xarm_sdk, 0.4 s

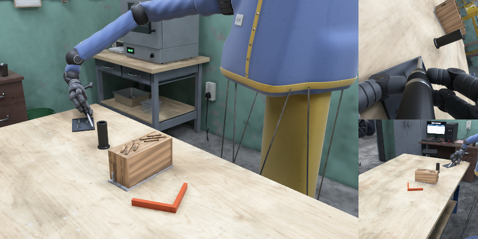R 714 -430 49, -6 91 -41, 47 39 79, 16, tips 0 -24 159, 15 18 159, -15 12 159. Base. Camera 940 1099 593, -39 -85 -37, -91 42 0
arm.set_servo_cartesian([713.6, -429.6, 49.3, 117.4, -26.6, 170.8])
arm.set_gripper_position(90)
arm.move_thumb(0.0, -23.6, 158.6)
arm.move_index(15.2, 18.4, 159.1)
arm.move_middle(-15.2, 11.8, 159.3)
base.move(0.0, 0.0, 0.0)

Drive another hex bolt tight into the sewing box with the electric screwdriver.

arm.set_servo_cartesian([714.6, -432.2, 52.0, 117.4, -26.5, 170.9])
arm.set_gripper_position(8)
arm.move_thumb(0.0, -10.5, 151.5)
arm.move_index(15.2, 6.4, 154.7)
arm.move_middle(-15.2, 3.0, 153.7)
base.move(-0.1, 0.0, 0.0)
